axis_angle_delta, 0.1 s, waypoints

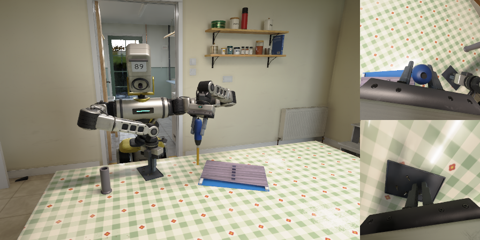R 288 17 28, -1 -1 -100, 73 69 -1, 11. L 468 195 265, 38 -32 -87, -65 -76 -1, 34. Base. Camera 1322 -116 554, -93 25 -25, 26 96 0

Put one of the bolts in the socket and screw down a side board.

right position: -1.7 -0.6 2.5; rotation: 0.04 -0.07 1.00 8.7
left position: -0.1 -0.1 0.2; rotation: -0.67 -0.53 -0.53 0.2; gripper: 0.0
